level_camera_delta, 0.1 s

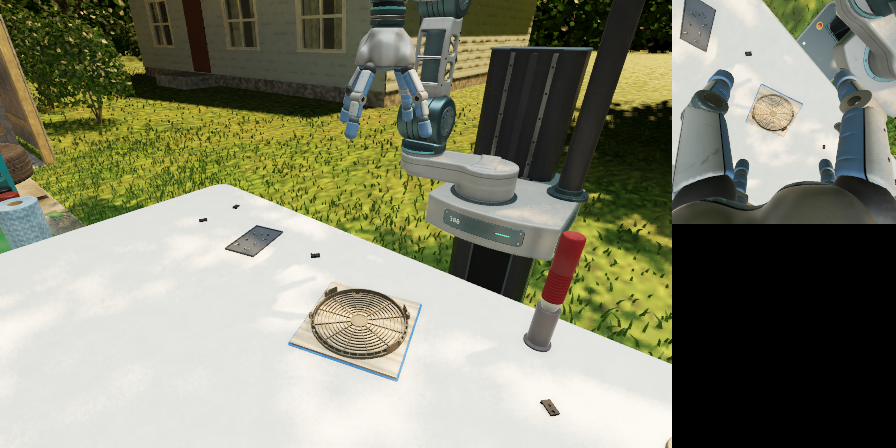R 88 147 703, 0 100 0, 75 0 -66, 160, tips 0 -93 158, 93 0 158, 0 93 158, -93 0 158. Base. Camera 523, 0 47 88, 100 0 0

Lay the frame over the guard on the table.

R509511477500508500500i500500500m500500500 B500500500
